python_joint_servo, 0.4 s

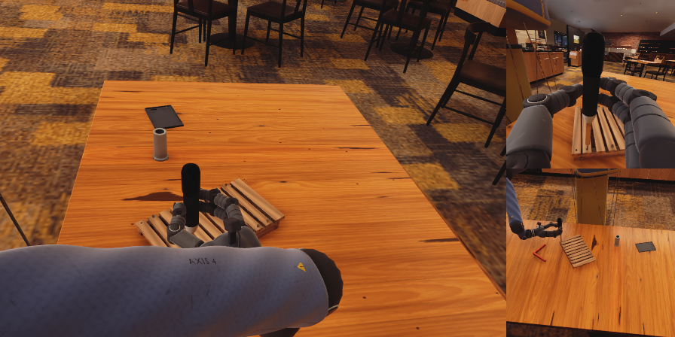R joints 17 69 -44 84 -71 71 81, 507 -440 199, -6 100 -2, 100 6 0, 23, tips 0 -23 176, 15 22 178, -15 23 177. Torso joints 866. Base. Camera 275 -962 708, 46 67 -58, 86 -50 10
arm.servo_j([0.290, 1.204, -0.769, 1.460, -1.243, 1.238, 1.411])
arm.gripper.move(0.023)
arm.move_thumb(0.000, -0.023, 0.176)
arm.move_index(0.015, 0.022, 0.178)
arm.move_middle(-0.015, 0.023, 0.177)
torso.move(0.866)
base.move(0.000, 0.000, 0.000)

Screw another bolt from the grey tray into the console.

arm.servo_j([0.262, 1.221, -0.741, 1.492, -1.202, 1.239, 1.457])
arm.gripper.move(0.008)
arm.move_thumb(0.000, -0.001, 0.167)
arm.move_index(0.015, 0.005, 0.172)
arm.move_middle(-0.015, 0.005, 0.171)
